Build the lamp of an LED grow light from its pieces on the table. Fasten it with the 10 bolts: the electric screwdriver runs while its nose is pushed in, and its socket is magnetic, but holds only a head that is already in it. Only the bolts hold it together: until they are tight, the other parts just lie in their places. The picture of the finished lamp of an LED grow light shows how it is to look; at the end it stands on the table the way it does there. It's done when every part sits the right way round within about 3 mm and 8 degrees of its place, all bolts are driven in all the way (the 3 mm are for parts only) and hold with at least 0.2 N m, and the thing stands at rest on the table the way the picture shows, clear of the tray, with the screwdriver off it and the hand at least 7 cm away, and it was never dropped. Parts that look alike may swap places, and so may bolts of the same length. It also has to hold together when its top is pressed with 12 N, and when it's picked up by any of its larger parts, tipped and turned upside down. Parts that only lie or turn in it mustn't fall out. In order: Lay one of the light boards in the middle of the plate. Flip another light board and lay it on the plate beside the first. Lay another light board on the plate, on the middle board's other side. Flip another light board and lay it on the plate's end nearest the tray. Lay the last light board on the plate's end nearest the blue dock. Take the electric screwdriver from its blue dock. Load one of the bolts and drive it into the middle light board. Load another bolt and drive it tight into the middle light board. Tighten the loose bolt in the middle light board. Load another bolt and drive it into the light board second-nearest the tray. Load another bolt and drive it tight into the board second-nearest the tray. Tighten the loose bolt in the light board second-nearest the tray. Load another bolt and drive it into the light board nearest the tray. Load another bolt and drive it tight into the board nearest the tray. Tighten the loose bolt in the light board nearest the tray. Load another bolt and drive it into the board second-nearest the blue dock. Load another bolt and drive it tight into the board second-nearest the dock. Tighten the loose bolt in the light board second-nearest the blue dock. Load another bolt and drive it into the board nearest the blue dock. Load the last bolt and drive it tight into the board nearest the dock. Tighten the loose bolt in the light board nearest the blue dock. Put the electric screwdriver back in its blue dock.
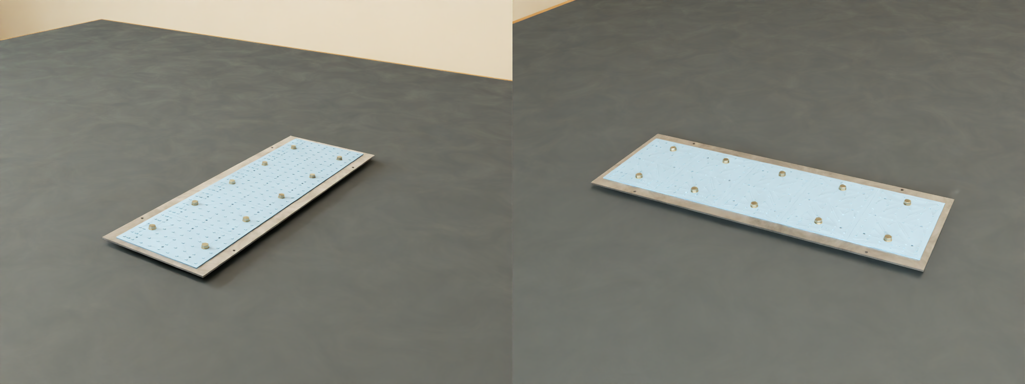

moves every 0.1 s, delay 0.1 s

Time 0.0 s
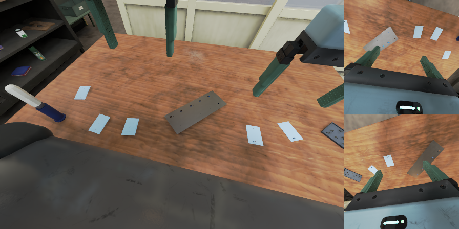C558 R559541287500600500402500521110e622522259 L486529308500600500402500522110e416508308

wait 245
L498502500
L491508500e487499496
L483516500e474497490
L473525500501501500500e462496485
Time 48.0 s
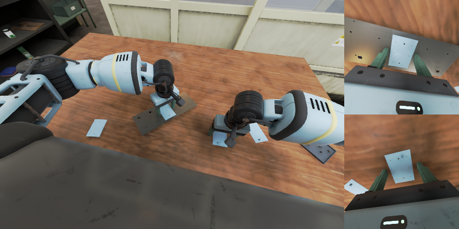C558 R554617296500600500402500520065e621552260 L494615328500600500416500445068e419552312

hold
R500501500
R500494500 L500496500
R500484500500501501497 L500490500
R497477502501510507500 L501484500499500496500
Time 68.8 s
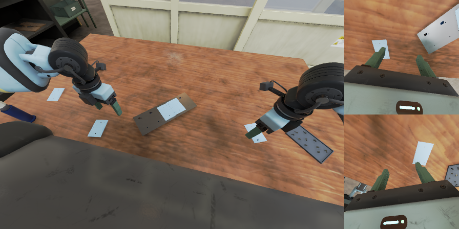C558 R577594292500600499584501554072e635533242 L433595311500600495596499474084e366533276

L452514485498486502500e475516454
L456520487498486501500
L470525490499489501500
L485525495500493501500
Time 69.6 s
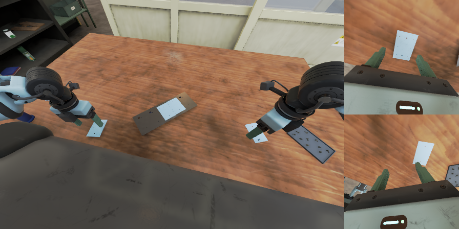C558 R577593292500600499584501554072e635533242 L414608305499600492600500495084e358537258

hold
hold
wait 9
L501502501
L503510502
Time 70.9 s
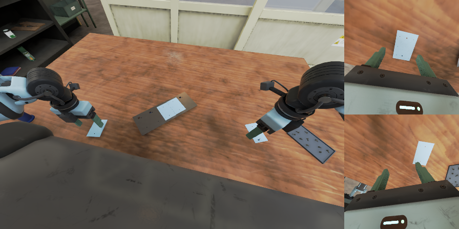C558 R577593292500600499584501554072e635533242 L414608305499600492600500495084e358538258

L504516502500499500500
L503516502
L501513501
L501510501
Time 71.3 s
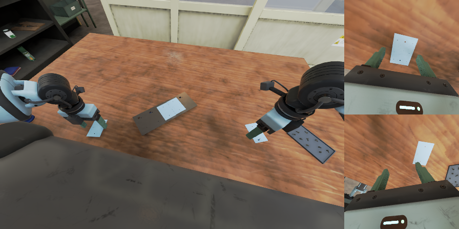C558 R577593292500600499584501554072e635533242 L415614305500600492600500496084e359538261

L501507500
L500505500
L500503500
hold
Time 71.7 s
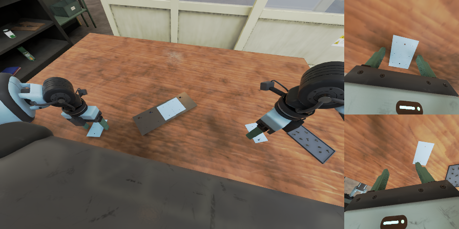C558 R577593292500600499584501554072e635533242 L415617306500600492600500496084e359539262

hold
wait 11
L500500500500500500473
hold
hold
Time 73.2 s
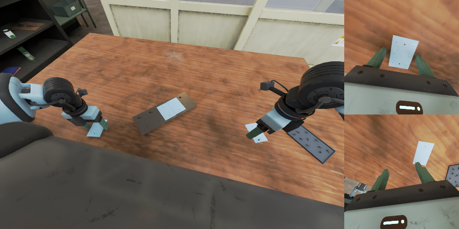C558 R577593292500600499584501554072e635533242 L415617306500600492600500496072e359539262

hold
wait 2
R502501501500501500500 L500496500500500500497
R505504502500502500500 L500488500
R509506503500504500500 L503479501500505500500
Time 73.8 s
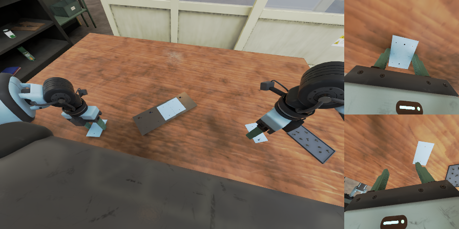C558 R577593292500600499584501554072e635533241 L415617305500600492600500496059e359539262

R511507504500505500500 L508472502501515499500
R515508506500507500512 L515472504501524498500
R519509509500511500500 L523477506500530498500
R521510510500513500500 L529483507500532498500
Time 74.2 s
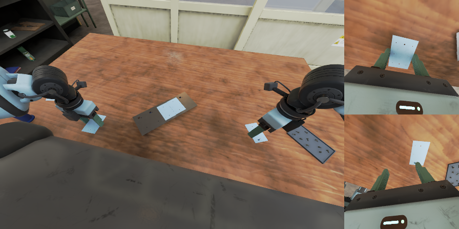C558 R583596294499600499589501545083e636535239 L420605307500600494596498471059e361537265

R523512510500514500500 L531487506501532498500
R521513509501514500500 L532491505501533498500e516494529
R516513507501512500500 L533493506501533498500
R510514504500508500500 L534495507501532499500
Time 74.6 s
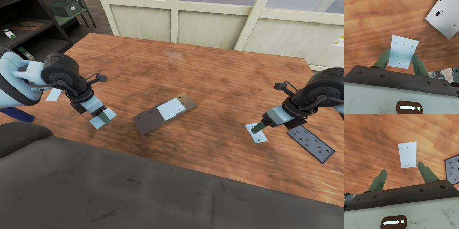C558 R592601299499600500597501526084e637537237 L433600309499600495569497428059e367535278

R505513502500505499500 L534497507501532498500
R501511501 L533497507500532498500
R499509499 L532497508501532499500e525494527
R499507499 L533498508501532499500
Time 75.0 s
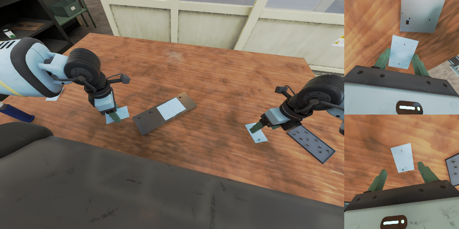C558 R594606299500600499598500519084e637538237 L446598312500600496533496406059e375534288

R500504500 L533498508501532498500
L533500507501532498500
L532502507501532499500
R500500500 L532505507501533500500e530499520
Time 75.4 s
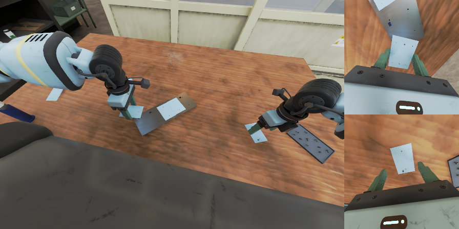C558 R594609299500600499598500520084e637539237 L461598316500600498485498401059e387533298

L532507507501533499500
L530510507501533499500
L527514506501532499500
L520517504501528499500
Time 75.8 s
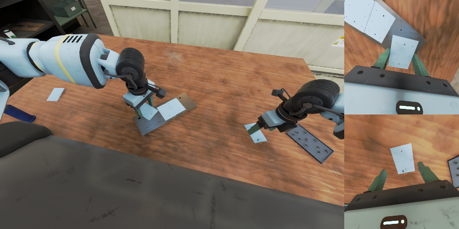C558 R594610300500600499598500520084e637540237 L474602319500600499439499421059e400535307

L512519502501521500500e514506506
L506519501501513500500
L503515502500506500500
L501510501
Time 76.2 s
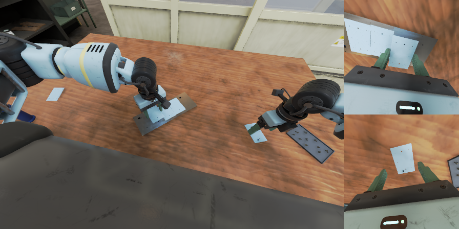C558 R594609299500600499598500520084e637540237 L481609320500600500417500445059e406538310

hold
hold
hold
hold
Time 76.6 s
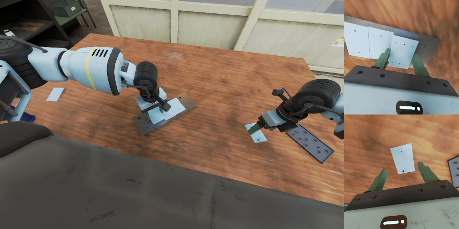C558 R594609300500600500598500520084e637540237 L481612321500600500416500446059e407539310

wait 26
L500504500500500501500
L500508500
L500509499500500501500
L500507500
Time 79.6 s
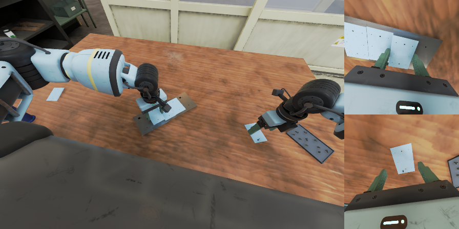C558 R594609300500600500598500520084e637540237 L481614321499600500416499445059e408540310

L501505500
L501503500
L500502500
hold
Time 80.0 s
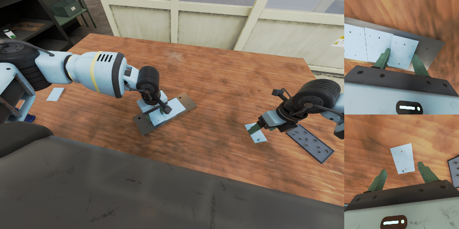C558 R594609300500600500598500520084e637540237 L481616321499600500416499446059e408541310

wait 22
L500500499
hold
hold
hold
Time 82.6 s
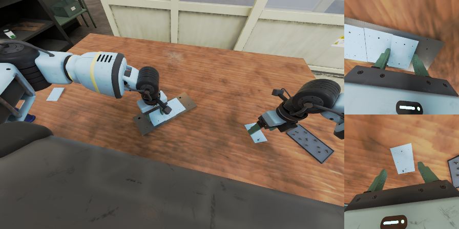C558 R594609300500600500598500520084e637540237 L481616320499600500416499446059e408541310

hold
hold
hold
hold
hold
hold
hold
hold
hold
hold
hold
hold
hold
hold
hold
hold
hold
L500500500500500500505
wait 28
R501504501
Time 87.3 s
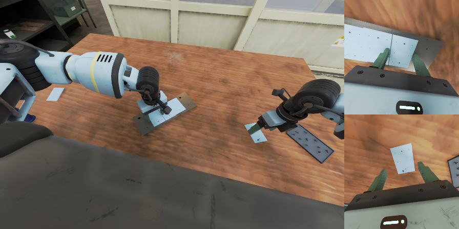C558 R594609300500600500598500520084e637540237 L481616320499600500416499446064e408541310

R504511503
R505517505
R504518504
R502515502
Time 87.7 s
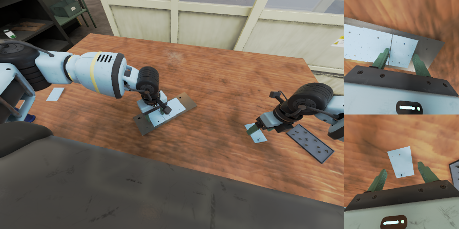C558 R595614301500600499598500520084e637541238 L481616320499600500416499446064e408541310

R501510501
R500507501
R500505501
hold
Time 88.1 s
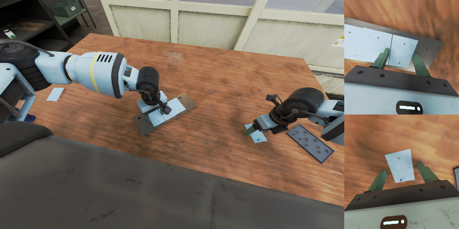C558 R596619301500600499598500520084e636543239 L481616320499600500416499446064e408541310

hold
hold
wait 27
R500502500500500500473
hold
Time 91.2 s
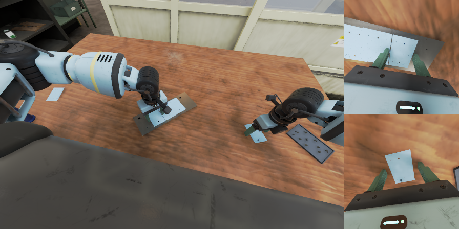C558 R596619302500600500598500520084e636544239 L481616320499600500416499446064e408541310

hold
hold
R501500500 L500499500
R501493500 L500491500
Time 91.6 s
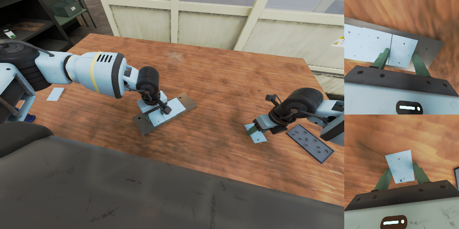C558 R595619302500600500598500520059e636544239 L481616320499600500416499446064e408541310

R499482501500499502497 L502481500500500498500
R491471502503497510500 L508473498497500488500
R483466502505495520500 L516468497494500478500
R475467503507494527500 L526469495493500471500
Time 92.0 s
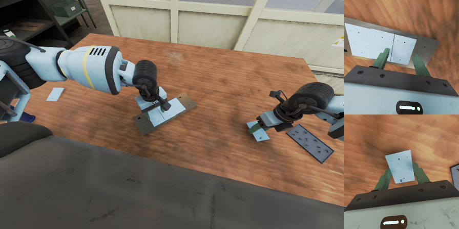C558 R594612302494600501597506522059e637542237 L482609320506600498416504446064e405539309

R469470505508493530500e507499481 L533472495493500468540e476509487
R465473505510493532500 L536475495492500466540
R463474506512493533500 L538475496492500465540
R462476505512494532500 L538476496492500465500
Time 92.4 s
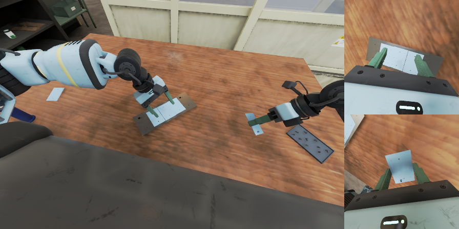C558 R581598304452587510584542534059e640541229 L495596318550586488425535444082e394543304

R462476506513494532500 L539476496492500465500
R461477507514495532500 L538478496492500465500
R461478507514496532500 L538479495492500465500
R460479507514497531500e494528506 L539481494493499466500
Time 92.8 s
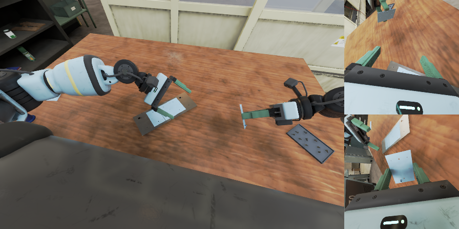C558 R563586306414547518549569553059e639551226 L514585316588543479454563437108e395563299

R461481508513499529500 L540482494493499469500e528557489
R464485507511499524500 L536488493494499476500
R470490506509499518500 L531493494497499485500
R478495504505500511500 L523499494499500493500
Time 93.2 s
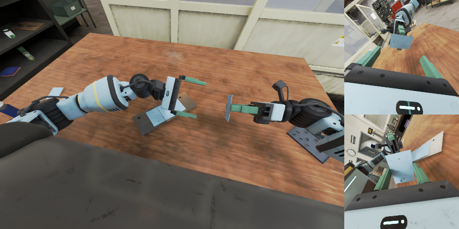C558 R549578309403511520522572566059e636560229 L528577313597506478480570431108e404579295

R485497503502500506500 L516499496
R492499501 L508500497
hold
hold
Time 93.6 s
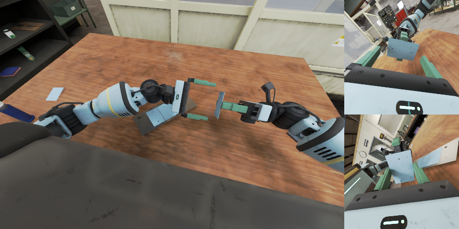C558 R542577310402500520514571569059e633567232 L535577312598499478485571431108e411583295

hold
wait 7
L503501499
L513502497500499500500
L521501495
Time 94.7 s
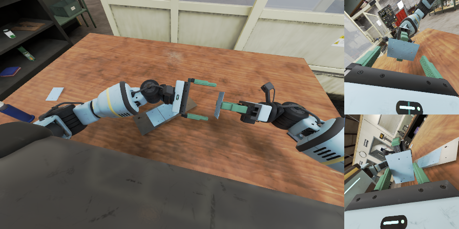C558 R542577310402500520514571569059e633567232 L536577311598500478485571431108e412584296

L518500495499499500500
L508500498
hold
hold
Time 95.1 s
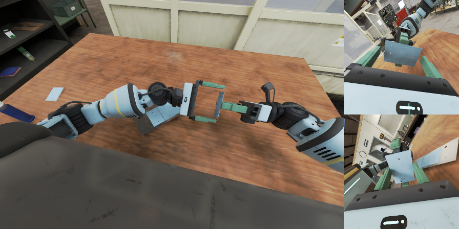C558 R542577310402500520514571569059e633567232 L542578310598499479486570430108e416584297

hold
hold
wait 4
L500500499500500500479
hold
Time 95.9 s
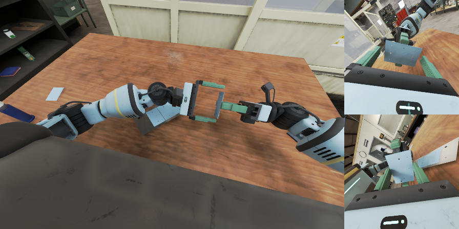C558 R542577310402500520514571569059e633567232 L542577310598499479486570430102e416584297

L500501500
hold
L500500501500499500497
L500500500
hold
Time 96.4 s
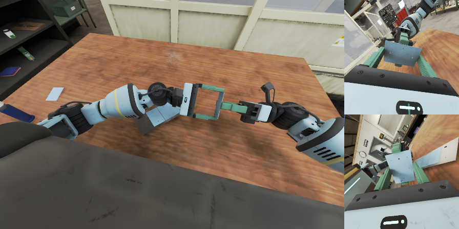C558 R542577310402500520514571569059e633567232 L542578310598499480486570430089e416584297

hold
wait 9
R500500500500500500513
hold
hold
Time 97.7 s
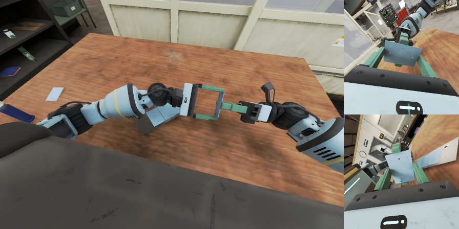C558 R542577310402500520514571569069e633567232 L542578310598499480486570430089e416584297

hold
R502500500 L497500501501500501500
R507500499 L491500503502501501500
R512500497500500498500 L484502506506501504500
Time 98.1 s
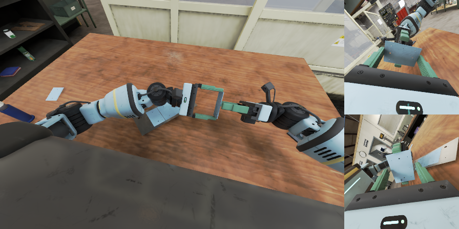C558 R543577310402500520514571569072e633567232 L541578310598500480486571431089e415583297

R514502496498500492500 L481506509514501510500
R515505495497500485500 L481509513522502514500
R516508493496500479500 L483512517527505517500
R516510492494500476500 L486514520528507519500
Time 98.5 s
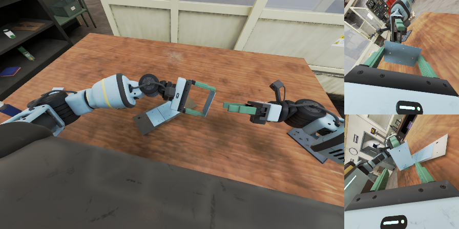C558 R550579308404520520529569566072e637557229 L533581316595525480468584455089e408570302

R517510492494500474500 L489514521528509520500
R516511492494500474500 L490516520527511520500
R516511491494500474500 L490516520526513520500
R515511490494500474500e501475506 L490515520524515520500
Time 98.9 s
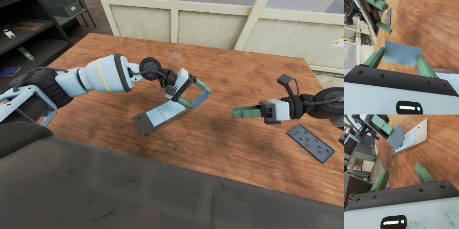C558 R556584304419556517554559561072e640546228 L528588325579559483440580497089e412556309

R516510490494500473500 L490515521523517521500
R517509490493500473500 L490516521522519521500
R517510490493500474500 L491516521520520521500
R517510490494500474500 L492516521518521522500
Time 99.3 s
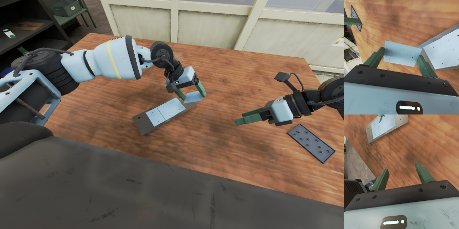C558 R564588299448585510573539556072e639537232 L524595334552584488424552539089e423547313

R519509491494500474500 L492516520516522522500
R519507490494500475500 L492517519513523522500
R518505490495499477500 L492519517511523523500
R516504491496499482500e494489512 L493519514509521521500
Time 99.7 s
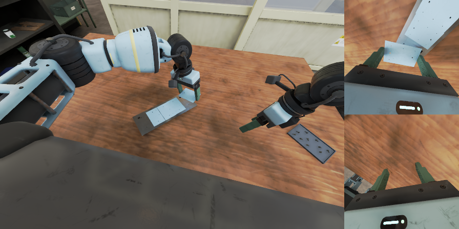C558 R571591296478598504583516554072e637533237 L521601341523597494431520569089e435542315

R513504493497500487500 L495518509506517516500
R510503494498500490500 L497518505503511511500
R508502495498500493500 L499516502502505505500
R506502497498500496500 L501512500
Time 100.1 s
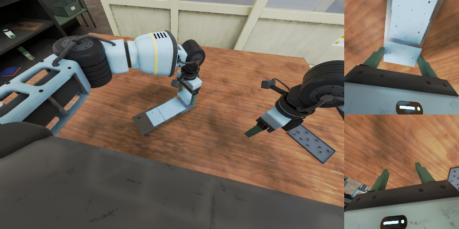C558 R577592293498600500584502554072e635530241 L519610345500600499446501584089e449542314

R503501498499500498500 L501505499500500500500
hold
hold
hold
hold
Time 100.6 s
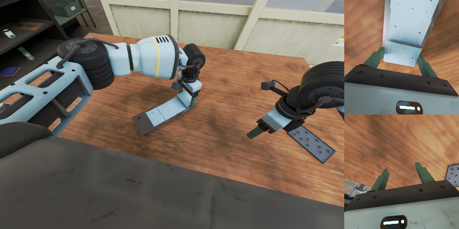C558 R578593292500600499584501554072e635530241 L519611345500600499446501584089e449543314

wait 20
L500501500
L500505500500500501500
L499509499
L499509499499500501500
L499507501
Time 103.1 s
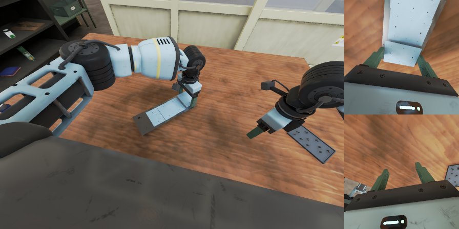C558 R577593292500600499584501554072e635530241 L519613344499600499446500584089e450544314

L500505501
L500504500
hold
hold
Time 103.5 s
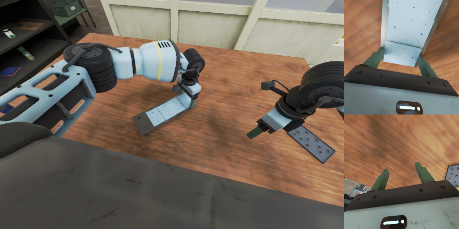C558 R578593292500600499584501554072e635530242 L519615345499600499446501584089e451545314

hold
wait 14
L500501500500500500509
hold
hold
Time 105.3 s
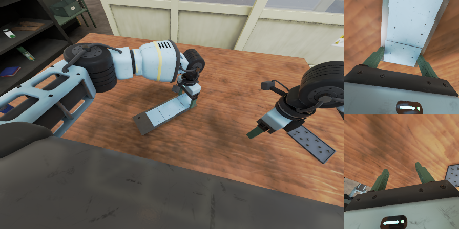C558 R578593292500600499584501554072e635530242 L519615345499600499446500584097e451545314

hold
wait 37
R497501502 L500498500
R491501505500501500500 L500490500
R483501509500502500500 L498479500
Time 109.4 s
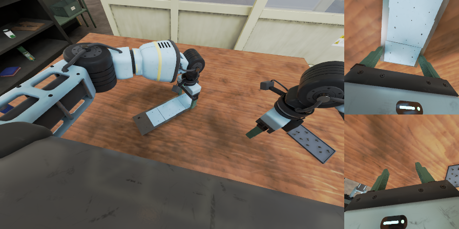C558 R577593293500600499584501554072e635530242 L519615345499600499446500584098e450545314

R475503513501504500500 L494467497
R468505516501506500500 L487459494e481474503
R463505519501507500500 L479457491
R460505522502509500512 L472459489
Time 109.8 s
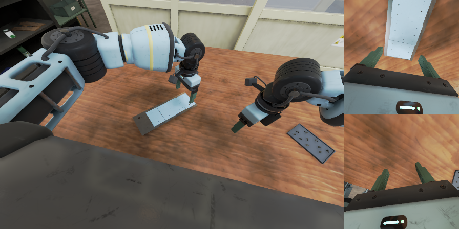C558 R565595299500600500588500548072e629530252 L515600343499600499446500584098e445538315

R460506522502511500500 L467464486
R460505522502511501500e468500532 L464466485500500499500
R460504522502512501500 L461468484e456482494
R460504522502512500500 L459470484
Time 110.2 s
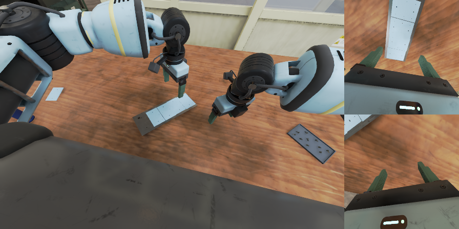C558 R547597308500600502594500533084e615530267 L500584337500600500446500584098e429528315

R458504522502512501500 L460470485
R458507521502512501500 L460474484
R459505522502511501500 L461470483
R460505521502510501500 L460469482
